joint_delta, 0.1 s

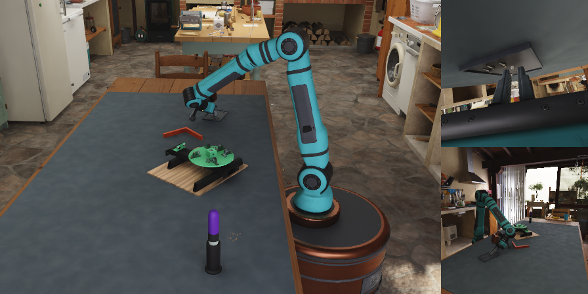R joints 19 10 117 -54 75 126, 555 -359 23, -39 -69 -61, 87 -49 0, 13. Base. Camera 379 1782 846, 6 -90 -43, -100 -7 1

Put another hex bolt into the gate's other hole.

R501502501499498502500
